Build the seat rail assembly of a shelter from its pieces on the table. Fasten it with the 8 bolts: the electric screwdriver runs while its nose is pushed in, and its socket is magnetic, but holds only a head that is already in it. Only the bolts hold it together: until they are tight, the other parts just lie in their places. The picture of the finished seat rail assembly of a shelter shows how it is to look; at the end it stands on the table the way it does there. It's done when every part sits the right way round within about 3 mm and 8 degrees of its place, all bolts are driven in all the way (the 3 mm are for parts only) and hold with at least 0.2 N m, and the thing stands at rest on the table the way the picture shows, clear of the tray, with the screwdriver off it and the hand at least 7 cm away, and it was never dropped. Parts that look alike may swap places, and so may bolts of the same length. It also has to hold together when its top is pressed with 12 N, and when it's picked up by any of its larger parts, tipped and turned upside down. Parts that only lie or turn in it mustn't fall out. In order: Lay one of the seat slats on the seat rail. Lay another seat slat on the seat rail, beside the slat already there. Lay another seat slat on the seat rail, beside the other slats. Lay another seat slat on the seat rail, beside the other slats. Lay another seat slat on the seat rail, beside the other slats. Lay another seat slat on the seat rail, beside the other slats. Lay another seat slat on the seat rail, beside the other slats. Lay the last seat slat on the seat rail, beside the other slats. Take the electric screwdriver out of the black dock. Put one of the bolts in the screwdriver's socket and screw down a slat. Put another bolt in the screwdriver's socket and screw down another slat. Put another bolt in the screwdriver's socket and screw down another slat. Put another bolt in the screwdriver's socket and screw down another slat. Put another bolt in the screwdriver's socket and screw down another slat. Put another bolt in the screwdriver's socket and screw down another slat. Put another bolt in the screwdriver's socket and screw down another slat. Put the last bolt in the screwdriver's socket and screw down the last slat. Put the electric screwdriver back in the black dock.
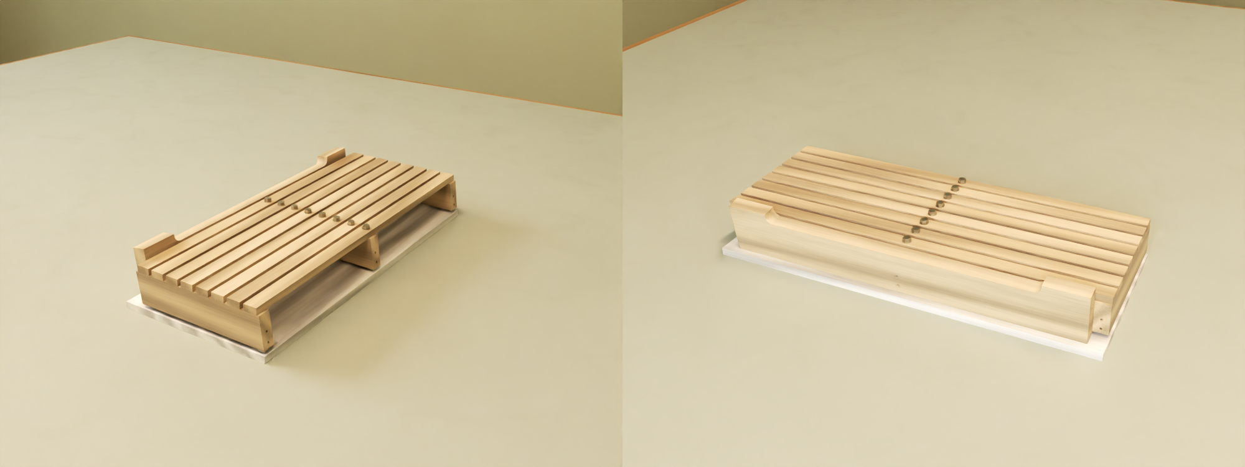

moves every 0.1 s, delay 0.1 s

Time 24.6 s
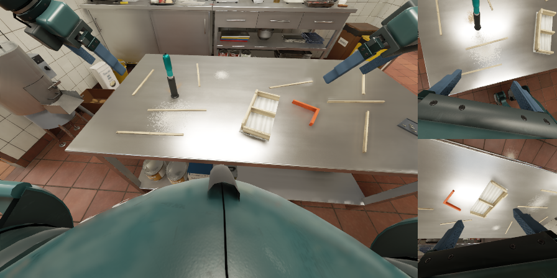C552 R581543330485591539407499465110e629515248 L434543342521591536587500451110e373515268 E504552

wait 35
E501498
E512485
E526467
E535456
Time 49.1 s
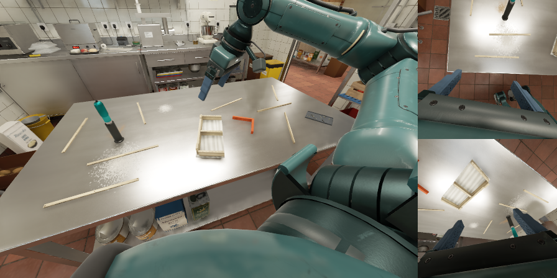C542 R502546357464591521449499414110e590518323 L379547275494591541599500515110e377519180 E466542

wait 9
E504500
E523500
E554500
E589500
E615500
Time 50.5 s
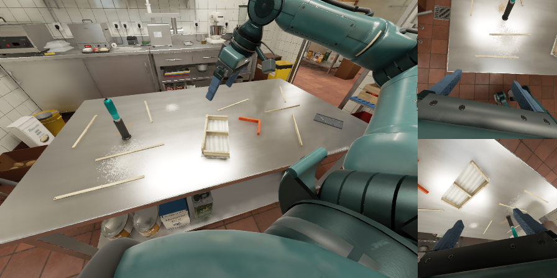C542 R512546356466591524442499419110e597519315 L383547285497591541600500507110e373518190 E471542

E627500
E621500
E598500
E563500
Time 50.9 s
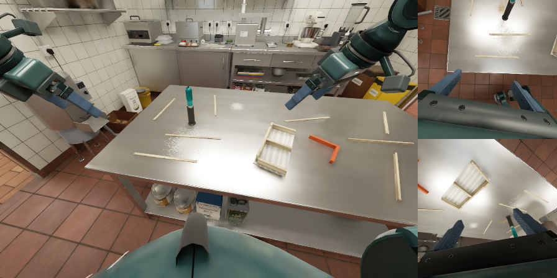C542 R572546334481591537410499456110e627519257 L424547333517591538591500458110e371518255 E499542

hold
hold
hold
hold
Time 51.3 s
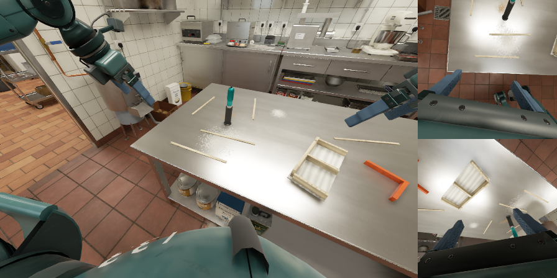C542 R593546316490591540403499477110e630519229 L448547347525591533580500440110e379518282 E512542

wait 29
L501501500500501500460
L504505498500503502460
L510512495500507504460
L518521492500513507460
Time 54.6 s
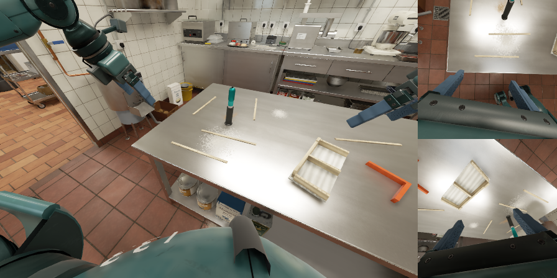C542 R593546316490591540403499477110e630519229 L450548347525591532578501438096e380518283 E512542

L524529490499518509460
L529535488499522511460
L532538487499524512461e520491522
L533539486499525511500
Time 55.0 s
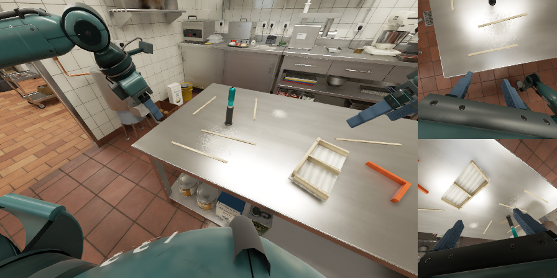C542 R593546316490591540403499477110e630518229 L459559343520594526560509421060e384517289 E512542

L532538486498526510500
L531538487497526510500
L532538487497526510500e534498529
L532537487496526509500
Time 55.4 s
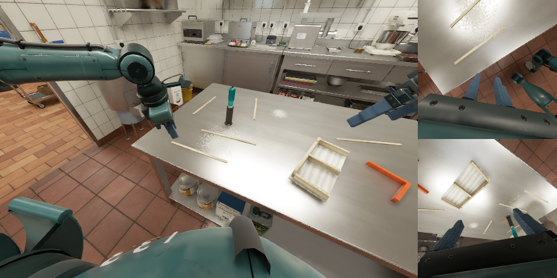C542 R593546316490591540403499477110e630518229 L471573338514597518529514405030e396514300 E512542

L532537488496526508500
L532537488496526507500e540508526
L531536487495525506500
L528533487495523505500
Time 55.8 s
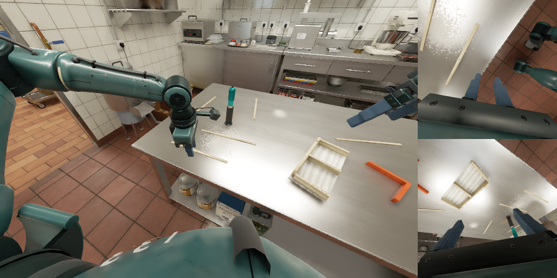C542 R593546316490591540403499477110e630518229 L487592332505600508485509402030e413516312 E512542

L524529488496520504500
L517520491497514502500
L510511494498509501500
L504504498
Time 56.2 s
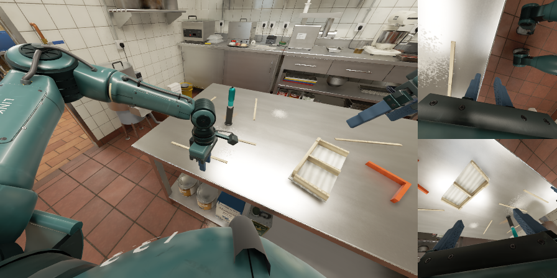C542 R593547316490591540403499477110e630519229 L497604327500600501457500410030e426523319 E512542

L501501500
hold
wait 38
L500501501500500500496
L501504505
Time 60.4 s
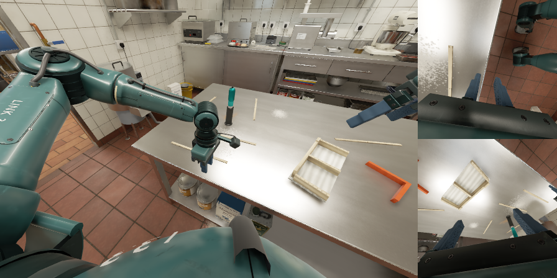C542 R593547316490591540403499477110e630519229 L498605326499600500454500411030e428523319 E512542

L503507511e507502502
L505511519
L507514526500499500500
L509517531
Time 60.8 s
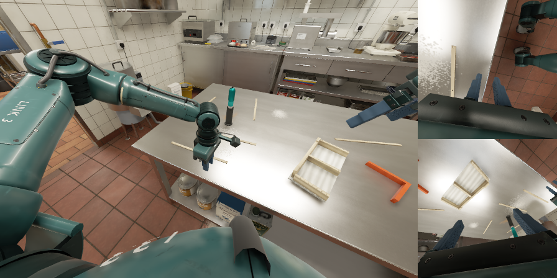C542 R593547316490591541403499477110e630519229 L499608331499600500454500411026e430525320 E512542

L510517534
L510518535
L509518533501499500500e521515503
L508518529
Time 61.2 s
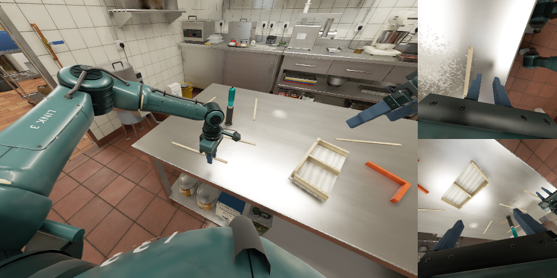C542 R593547316490591540403499477110e630519229 L503616345499600500455499411026e437533322 E512542

L507516524501499500500
L505515516
L502515508
L500513503
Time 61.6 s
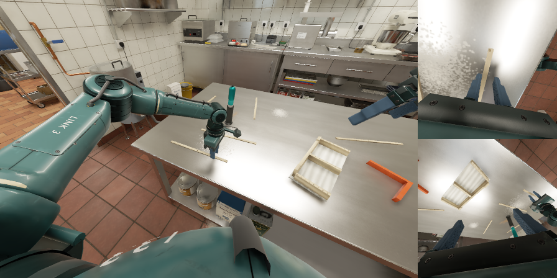C542 R593545316490591540403499477110e630518229 L506621354499600500456499410026e444537323 E512542

L499510500500500500500
L500506499
L500504499
hold
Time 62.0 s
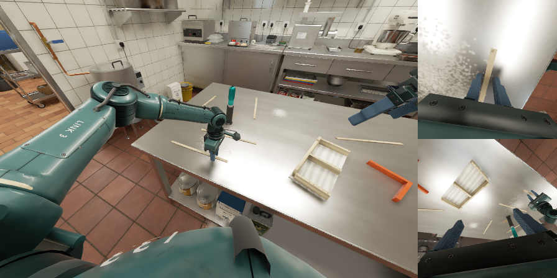C542 R593545316490591540403499477110e630518229 L506625355499600500456499410026e445540323 E512542

hold
L500500500500500500474
hold
hold
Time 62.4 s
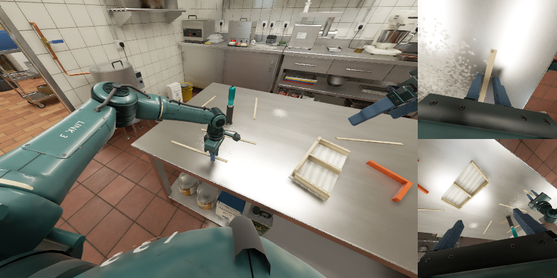C542 R593545316490591540403499477110e630518229 L506626355499600500456500410022e445540323 E512542

hold
hold
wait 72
L500498500
L500494500
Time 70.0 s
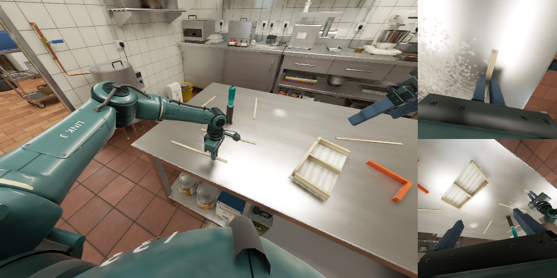C542 R593545316490591540403499477110e630518229 L506626355499600500456500410010e445540323 E512542

L500486500
L500480500
L501474499500500499500
R500500500500500500460 L502469497499500497500
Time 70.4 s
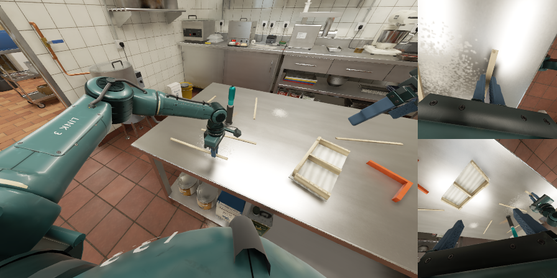C542 R593545316490591540403499477110e630518229 L506619355499600500456500410010e444538323 E512542

R499502501501498501460 L506467493497502492500e485485498
R497505502502495502460 L511468489495504486500
R493510503503490504460 L516469484494505480500
R488516505506484505460 L519469480493505475500
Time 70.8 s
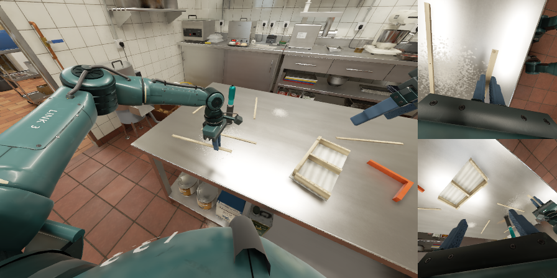C542 R592546317486590542404498472088e630519228 L510605351514599495453502412010e437531322 E512542

R484521507509479507460 L521469477492506473500
R482524508511475509466 L522468476493506471500e469514494
R481525508513473510500 L522468475494506471500
R480525508516474510500 L521467475494505471500
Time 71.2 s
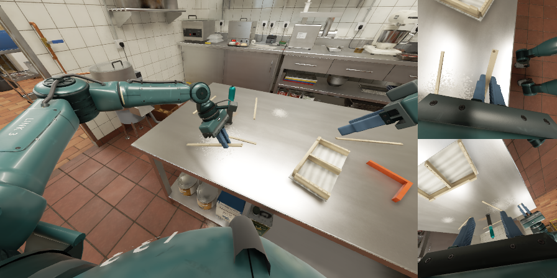C542 R585556320462581545419494442052e632527226 L519592341551585483449514415010e423537320 E512542

R480525508517475510500 L520467475494505470500
R480525508519476510500 L521465476495505470500e483527492
R480525508520477510500 L520465477495504470500
R481525508522479510500 L519464477496503470500
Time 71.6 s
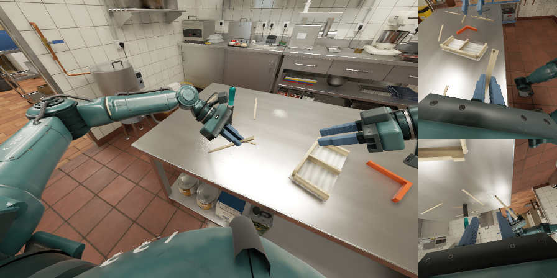C542 R577567323435562544445502416040e633533226 L527577331579555473452529417010e414546317 E512542

R482524508523480510500 L516464478496503470500
R483524507524482510500 L516464478496502469500
R485521506522485509500 L514470482497501474500
R487517505518489508500e496529514 L509478487498500481500
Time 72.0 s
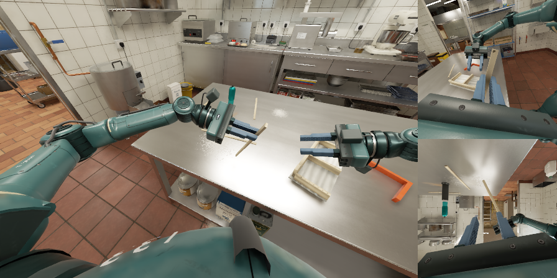C542 R569577326416537539468525409040e633540232 L534562322594515468465543417010e412562313 E512542

R488513504515491506500e495535510 L507483490498501486500e509528492
R488513503513493506500e494535509 L507485491498501487500
R485513505512494506500 L506487492499500489500e511526492
R482512506510495505500 L504489494499500492500
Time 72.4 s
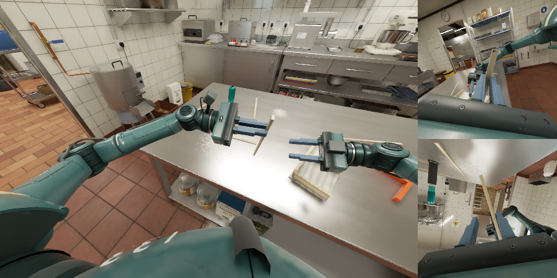C542 R564582328408520534476542412040e631553237 L537554318594494467474547416010e416574309 E512542

R484508505507497503500e492522509 L502494497499500495500
R489505504
R494502502501500500500
hold
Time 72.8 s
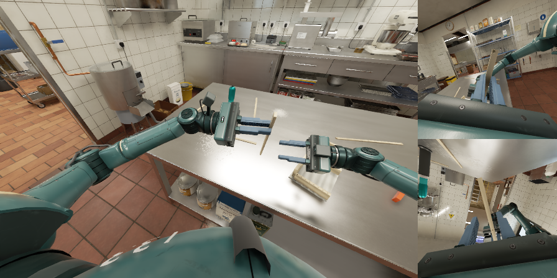C542 R558585330406514532478548415040e628562241 L538552317594488468477548415010e418579307 E512542

hold
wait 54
R500499500500499500484
R498496499
R494492497e500503497
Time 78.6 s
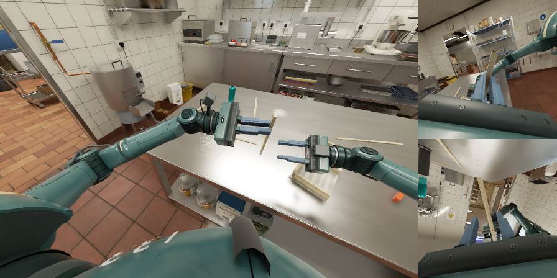C542 R558585330406514532478548415038e628562241 L538552317594488468477548415010e418579307 E512542

R490486495500500501500
R487481492e501503493
R484476491e501503493
R482475490e500504494
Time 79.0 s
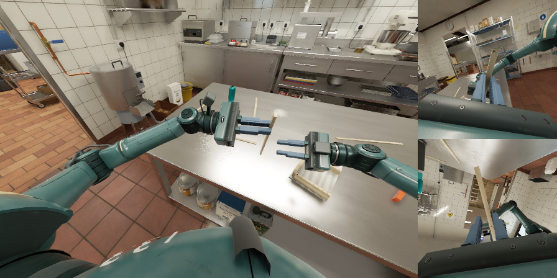C542 R554580328406513531478548415024e628563240 L538552317594488468477548415010e418579307 E512542

R482475491e499504497
R483478493500499501500e498506499
R485485495e497508502
R487491498
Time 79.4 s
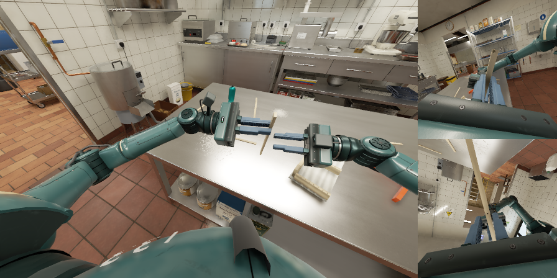C542 R547570324406513531478548415024e628565238 L538552317594488468477548415010e418579307 E512542

R489496500e496508504
R491499501
R494500501
R497500501
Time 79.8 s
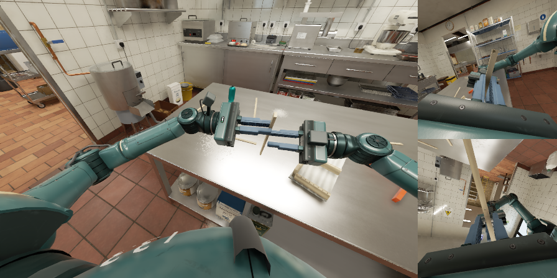C542 R542567324406512531479548415024e626568240 L538552317594488468477548415010e418579307 E512542

hold
hold
R500500500500500500476
hold
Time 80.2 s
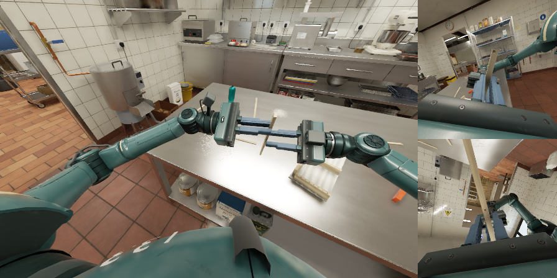C542 R541567324406512531479548415024e626568240 L538552317594488468477548415010e418579307 E512542

hold
hold
hold
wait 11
E490500
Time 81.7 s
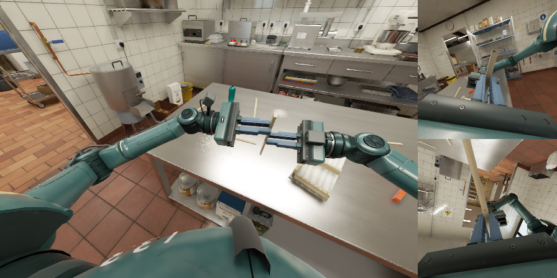C542 R541567324406512531479548415010e626568240 L538552317594488468477548415010e418579307 E512542

E465500
E432500
E403500
E390500
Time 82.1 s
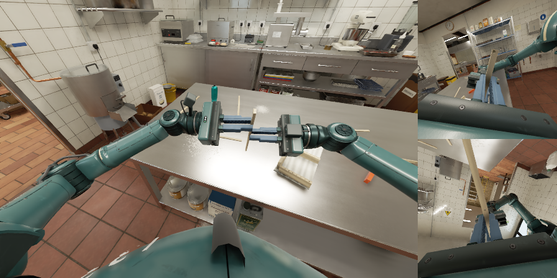C542 R525567330402512514493548413010e622568261 L523552322598488484492548413010e406579293 E502542

E396500
E421500
hold
hold
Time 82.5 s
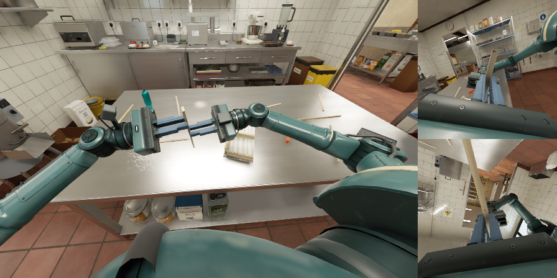C542 R481567332404512474529548417010e598568308 L483552323596488525527548417010e388579250 E479542

hold
hold
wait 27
L500500500500500500520
hold
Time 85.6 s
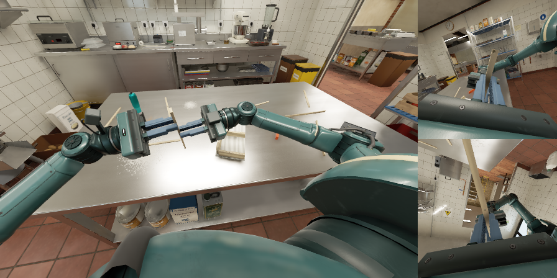C542 R477567331406512470532548419010e595568312 L479552323595488529531548418010e387579245 E476542

hold
hold
L500500500
hold
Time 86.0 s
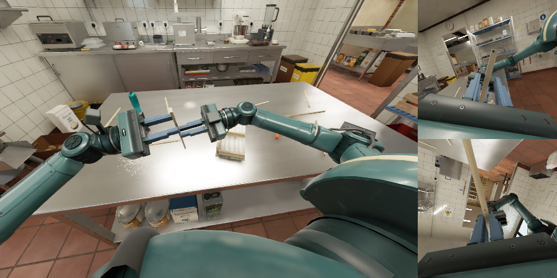C542 R477567331405512470532548418010e595568312 L479552323595488529531548418030e387579245 E476542

L498500499
L495501499
L489502497
L482503495499500501500
L475503493496499502510e489498483
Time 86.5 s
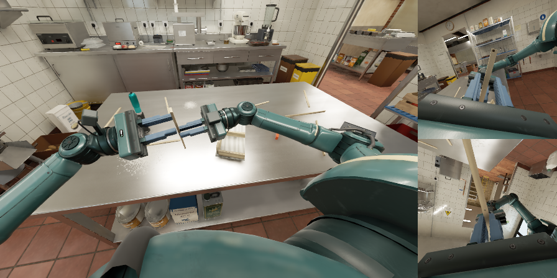C542 R477567331405512470532548418010e595568312 L477553322595488529531548418030e387580244 E476542

L469503492492497504500
R501501502498501499500 L464504490486495507500
R503502505496502496500 L461502489480493510500
R507506511491503492500 L460503489476490512500
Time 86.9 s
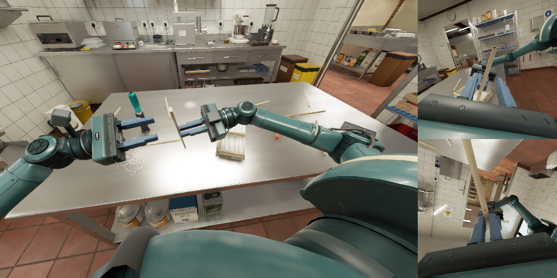C542 R477567331405513470532547418010e595568312 L464554319594498534532540414040e379574235 E476542

R512510519485505487500 L459503488474488513500e476448469
R516514525480508482500 L458504488473486512500
R519516529477510479500 L457503488474484512500
R520518531475512478500 L458504487475482512500
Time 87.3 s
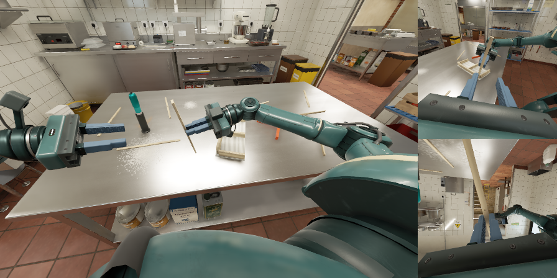C542 R482571338407524473532523408010e597563313 L446556314585528545542514410040e369555221 E476542

R521519531475514478500 L458503487476481511500
R521519531476516479500 L457502486477479510500
R522519531477518479500 L456502486478478510500
R522518531477519479500 L455502486480476511500
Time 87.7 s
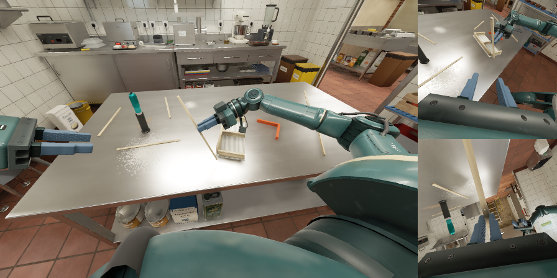C542 R490579351413544479514481403010e597557315 L428557308564558550566493425040e367543211 E476542

R522518531478520480500e495487507 L454502487481475511500
R522517531479522481500 L454503486483474510500e501487492
R522516532480524482500 L454503486485473510500
R522517531481525482500 L457502486487474511500
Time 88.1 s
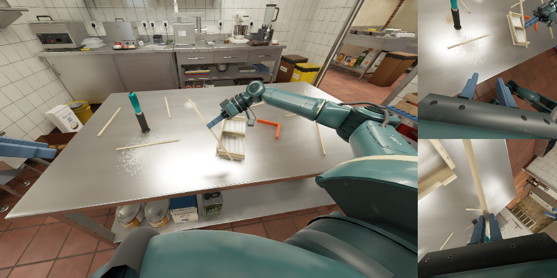C542 R500587365423562486476451416010e595552318 L408558302535579550589488456040e367538206 E476542

R523520531482526483500 L461501487489476510500
R523518531484527483500 L470500490492481508500
R523518531485528484500 L480500492495487506500
R523517531487530485500 L489500496497493503500
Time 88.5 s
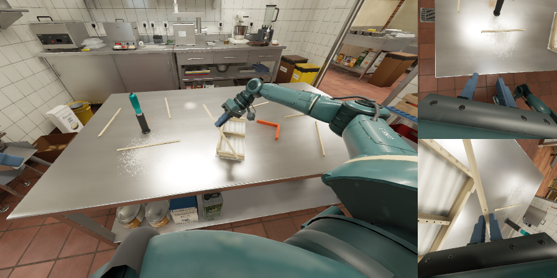C542 R510596378437577494436444447010e590549321 L392560296507590544600497491040e367536205 E476542

R524516531488531485500 L495500499499497501500
R522515529490530486500 L499500500
R519517527491528488500
R515517523494523491500
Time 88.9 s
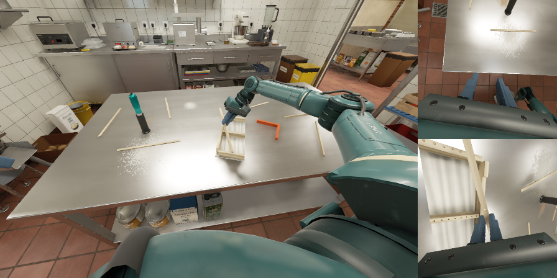C542 R520603391454589502411455492010e584548325 L388560295501591542600499498040e367536205 E476542

R510516517496517493500
R504513510498510496500
R500509504
R499505501
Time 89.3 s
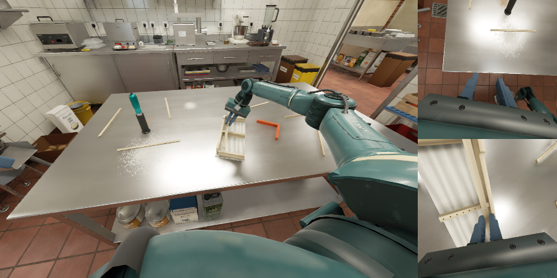C542 R524609398465594506408465518010e577549328 L389560295501591542600499498040e367536205 E476542

hold
hold
R499500500500500500500
R500500500
hold
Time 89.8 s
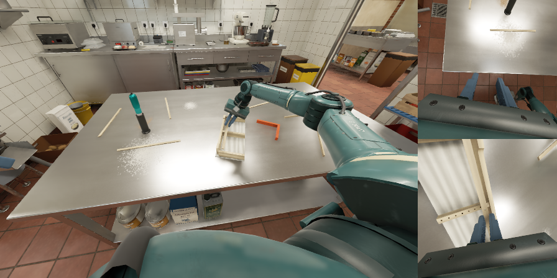C542 R524611399465594507408465519010e576549328 L389560295502591542600499498040e367536205 E476542

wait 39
R499501500
R499502500
R498505501
R497508502
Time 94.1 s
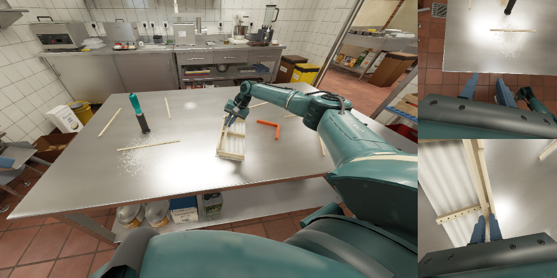C542 R524611399465594507408465519010e576550328 L389560295502591542600499498040e367536205 E476542

R495510502500500499500
R496510502
R497508501
R498505501
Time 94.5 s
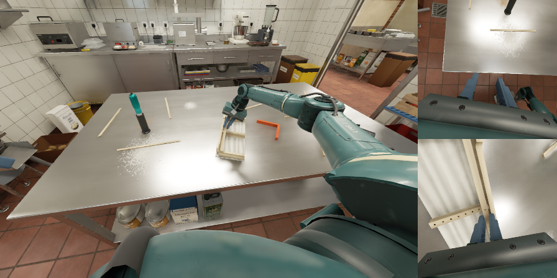C542 R522615399466594507408466519010e573551329 L389560295502591542600499498040e367536205 E476542

R498503500
R499502500499500500500
R499502500
hold
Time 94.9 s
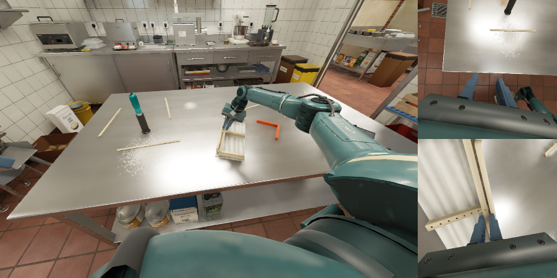C542 R522617400466594506408466519010e572552329 L389560295502591542600499498040e367536205 E476542

hold
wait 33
R500500500500500500514
R500500500500500500509
hold
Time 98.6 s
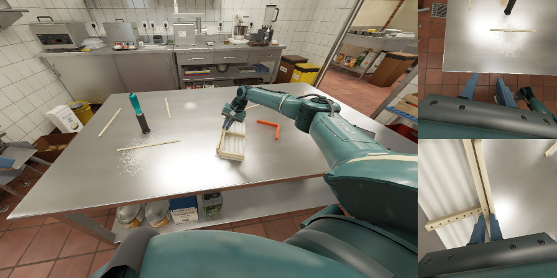C542 R522617400466594506408466519016e572552329 L389560295502591542600499498040e367536205 E476542

hold
hold
R501497500
R502493499
R503488498500500499500
